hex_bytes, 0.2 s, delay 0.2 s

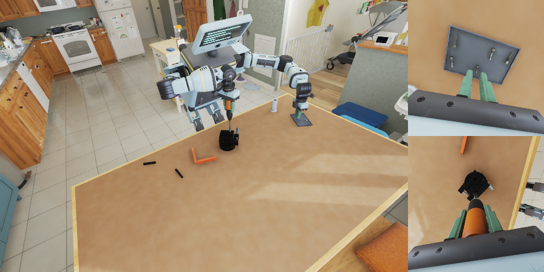R 79 597 956, 1 100 0, -70 0 71, 36. L 561 820 1145, 0 100 0, 10 0 -100, 16. Base. Camera 1617, -7 63 77, 99 11 0

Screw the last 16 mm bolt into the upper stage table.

80D7FB83F800800800C36800800800800800800DA1800800800
